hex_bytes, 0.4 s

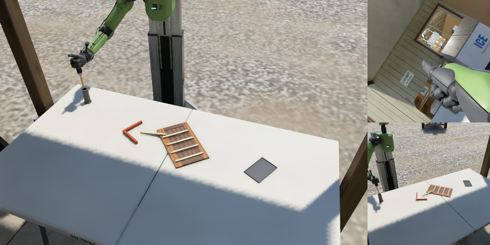R -597 893 1566, 57 -13 -81, -82 -11 -56, 0, tips 65 95 80, 23 35 61, 5 31 57, -11 29 54. Base. Camera 1197, -1 65 76, 100 1 0

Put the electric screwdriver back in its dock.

6FB7DA7F27D481F7FCFFF800800800800800800800800800800800800800800800
